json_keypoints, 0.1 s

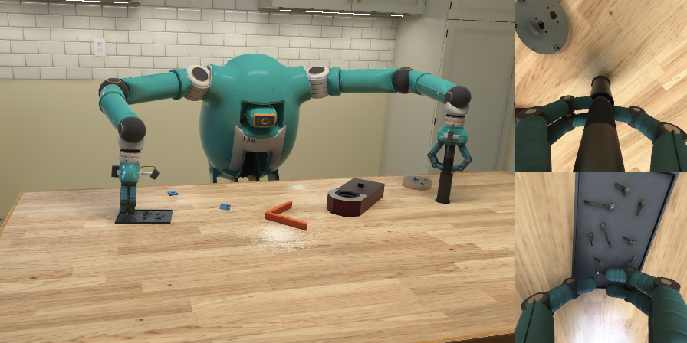R 549 -499 11, 9 -11 -99, 100 4 9, 11, tips 0 -15 130, 12 13 131, -12 13 131. L 578 500 105, 2 -2 -100, 73 68 0, 21, tips 0 20 129, 12 -18 131, -12 -18 131. Base. Camera 1914 -505 527, -92 26 -28, 26 97 4
{"right": {"points": [538.1, -486.1, 129.8, 533.6, -499.8, 9.7, 564.4, -498.5, 12.4], "thumb": [0.0, -14.8, 129.6], "index": [11.5, 13.3, 130.6], "middle": [-11.5, 13.3, 130.7]}, "left": {"points": [575.9, 501.7, 224.5, 593.0, 513.7, 104.6, 563.0, 485.7, 104.5], "thumb": [0.0, 20.4, 128.9], "index": [11.5, -17.9, 130.6], "middle": [-11.5, -17.5, 130.5]}, "base": [0.0, 0.0, 0.000]}

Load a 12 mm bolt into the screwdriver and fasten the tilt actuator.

{"right": {"points": [539.1, -486.1, 127.8, 534.7, -499.9, 7.7, 565.4, -498.6, 10.3], "thumb": [0.0, -14.6, 129.6], "index": [11.5, 13.3, 130.8], "middle": [-11.5, 13.3, 130.9]}, "left": {"points": [576.3, 502.4, 224.0, 588.0, 509.4, 104.1, 569.0, 491.6, 104.0], "thumb": [0.0, 7.4, 121.9], "index": [11.5, -3.9, 123.6], "middle": [-11.5, -4.7, 124.4]}, "base": [0.0, -0.1, 0.000]}
